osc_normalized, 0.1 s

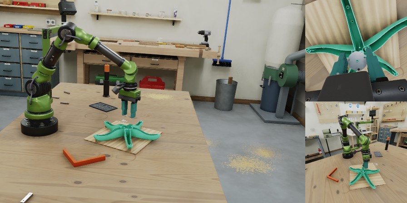R 427 -2 115, 1 2 -100, 86 -52 0, 39. Camera 527 -1404 626, 1 95 -30, 100 2 7

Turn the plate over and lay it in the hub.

[0.000, -0.026, -0.027, -0.005, 0.009, 0.049, 0.37]
